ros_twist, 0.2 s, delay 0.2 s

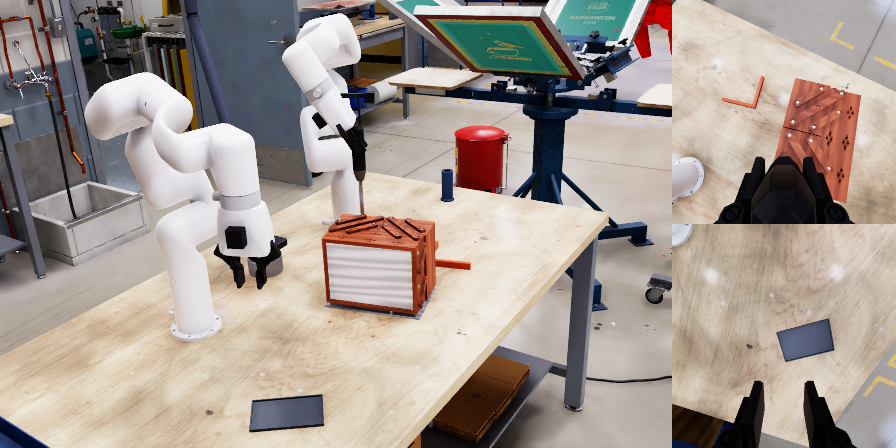R 399 -450 290, 0 0 -100, 91 41 0, 34. L 298 71 400, 44 26 -86, 49 -87 -1, 32. Camera 1299 -1315 907, -57 73 -39, 80 59 -7

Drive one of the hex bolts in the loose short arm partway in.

right_twist: {linear: {x: 0.000, y: 0.000, z: 0.000}, angular: {x: 0.00, y: 0.00, z: 0.00}}
right_gripper: {position: 0.034}
left_twist: {linear: {x: 0.000, y: 0.000, z: 0.000}, angular: {x: 0.00, y: 0.00, z: 0.00}}
left_gripper: {position: 0.000}
